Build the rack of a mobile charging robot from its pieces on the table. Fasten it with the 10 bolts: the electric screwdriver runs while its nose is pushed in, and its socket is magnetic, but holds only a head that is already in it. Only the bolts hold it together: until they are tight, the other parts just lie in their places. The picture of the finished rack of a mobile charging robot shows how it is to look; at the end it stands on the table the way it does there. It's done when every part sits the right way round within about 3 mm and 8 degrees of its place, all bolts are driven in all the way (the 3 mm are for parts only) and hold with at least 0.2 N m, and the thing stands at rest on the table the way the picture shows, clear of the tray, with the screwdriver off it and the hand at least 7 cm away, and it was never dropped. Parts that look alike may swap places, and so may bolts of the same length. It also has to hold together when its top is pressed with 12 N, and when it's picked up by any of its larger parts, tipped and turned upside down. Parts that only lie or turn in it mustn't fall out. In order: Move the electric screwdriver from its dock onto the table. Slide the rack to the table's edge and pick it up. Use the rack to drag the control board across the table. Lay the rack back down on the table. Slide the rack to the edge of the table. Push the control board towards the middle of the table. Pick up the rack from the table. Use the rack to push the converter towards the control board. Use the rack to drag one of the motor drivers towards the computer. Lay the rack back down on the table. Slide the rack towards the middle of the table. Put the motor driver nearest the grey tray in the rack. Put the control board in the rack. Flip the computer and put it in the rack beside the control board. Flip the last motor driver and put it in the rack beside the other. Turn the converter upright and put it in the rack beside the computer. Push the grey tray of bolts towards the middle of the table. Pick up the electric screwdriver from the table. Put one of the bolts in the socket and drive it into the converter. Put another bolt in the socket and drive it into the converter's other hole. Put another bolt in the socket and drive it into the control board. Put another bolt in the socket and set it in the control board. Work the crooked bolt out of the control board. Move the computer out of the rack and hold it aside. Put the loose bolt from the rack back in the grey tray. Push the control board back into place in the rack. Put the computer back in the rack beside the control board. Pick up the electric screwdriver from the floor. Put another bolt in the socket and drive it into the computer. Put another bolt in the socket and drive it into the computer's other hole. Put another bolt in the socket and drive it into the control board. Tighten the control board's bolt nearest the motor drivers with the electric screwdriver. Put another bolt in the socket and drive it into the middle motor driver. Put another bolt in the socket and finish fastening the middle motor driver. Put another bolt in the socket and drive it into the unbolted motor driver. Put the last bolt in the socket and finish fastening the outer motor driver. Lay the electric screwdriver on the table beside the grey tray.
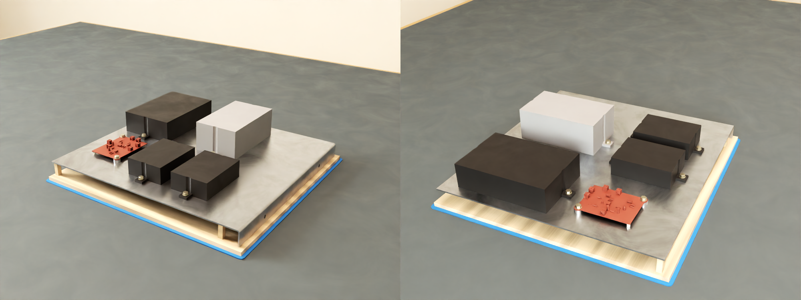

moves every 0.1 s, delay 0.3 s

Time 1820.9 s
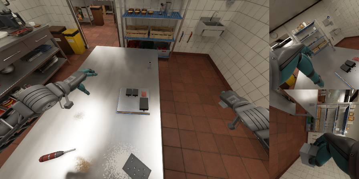C552 R636611315577558527467500594032t515522624i524569625m506569625r490543556e637602197 L440593333517587547470550419096t515512623i521395624m504394626r488393622e365595229 E500552

R479494500494509506500e504476527 L510493489502509504500t500493502i501504501m500502500
R484495499495508505500 L509494490502507504500t500486503i500508502m500504500
R482497500496506505500e490525526 L508495490502507504500t500501500i500498500m500501500
R480496501495507506500 L509495490502508503500t500505499i500497500r500501500
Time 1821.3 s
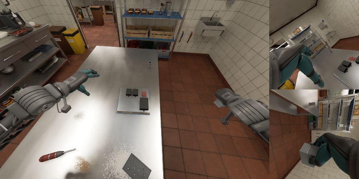C552 R627609315575565515477505597032t515522624i524569625m506569625r490543556e641590207 L444591329518586548459551424096t515512623i521395625m504394626r488395622e364593228 E500552

R473494502493509507500 L512492487503511505500i500496499
R467491502492512509500 L515489484504513506500t500502499m500501499r500502500
R462492502491513509500 L516490482504514507500m500501500
R462492502491512509500e479496545 L516490482503514507500t500498501m500499500
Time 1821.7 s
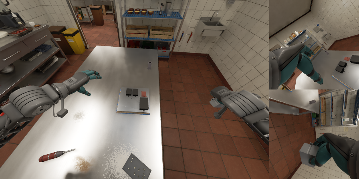C552 R620608314570571502487510599032t515522624i524569625m506569625r490543556e638595218 L447589325518585549448550431096t515508624i521397625m504396626r488395622e363591227 E500552

R467492502492511508500e496466532 L515491483503513506500t500499501i500499500m500501500
R474492501493510507500e506449521 L514491486503512505500
R476494500493511508500i498485496e505450518 L514492486503511505500t500497501m500499500r500501500
R472495500493511509500e499454519 L514491485503512506500t500491502i500503501m500501500
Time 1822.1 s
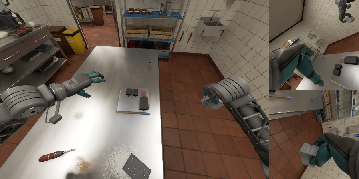C552 R604605314559579482501521598032t515522624i524569625m506569625r490543556e627601238 L454584318519585550432548445096t515509624i521398625m504396625r488397622e363588228 E500552

R470494501492512510500e493459520 L514491483504513507500t500485503i500507502m500503501r500502500e504500509
R468493501492513510500e488463520 L516489483504513507500t500478502i500511503m500506501
R466493500491513510500e486467520 L517489482504514507500t500482501i500509502r500502500e506498513
R464494500491513510500e484473520 L517490482504515507500t501477499i499512502m500507500
